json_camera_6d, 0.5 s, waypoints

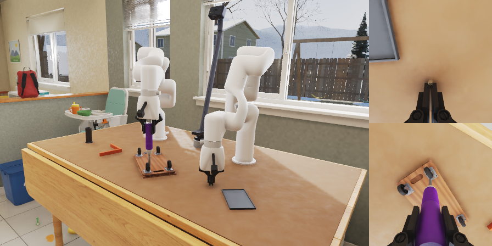R -163 25 1191, -3 98 19, -97 -8 24, 31. L 114 240 1117, -2 98 21, -100 -2 0, 2. Camera 500, 2 -98 -21
{"right": {"position": [-0.163, 0.025, 1.191], "rotation": [-0.249, 0.176, -0.952, -0.968, -0.077, 0.239], "gripper": 0.031}, "left": {"position": [0.114, 0.240, 1.117], "rotation": [-0.004, 0.213, -0.977, -1.000, -0.021, 0.000], "gripper": 0.002}}

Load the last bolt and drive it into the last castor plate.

{"right": {"position": [-0.163, 0.032, 1.194], "rotation": [-0.249, 0.181, -0.952, -0.968, -0.077, 0.238], "gripper": 0.000}, "left": {"position": [0.114, 0.235, 1.116], "rotation": [-0.002, 0.210, -0.978, -1.000, -0.022, -0.002], "gripper": 0.000}}
